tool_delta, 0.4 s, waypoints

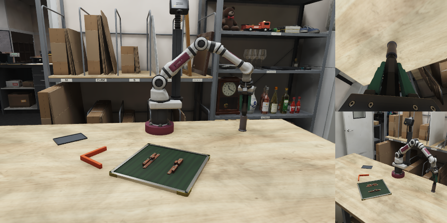R 461 312 1293, 14 95 26, -89 0 46, 33. Camera 1212, 0 25 97, 100 -2 0

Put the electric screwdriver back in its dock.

R502500505500500500469
